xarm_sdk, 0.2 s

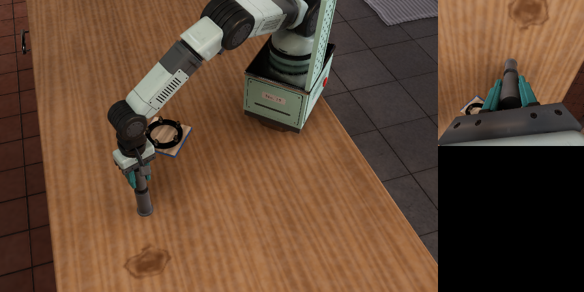R 203 561 909, 0 0 -100, 44 90 0, 34. Camera -339 1163 1928, 30 -59 -75, -89 -45 0
arm.set_servo_cartesian([202.7, 561.0, 909.4, -180.0, 0.2, 153.8])
arm.set_gripper_position(304)

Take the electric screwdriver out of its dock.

arm.set_servo_cartesian([202.7, 561.3, 910.0, -180.1, 0.1, 153.8])
arm.set_gripper_position(0)
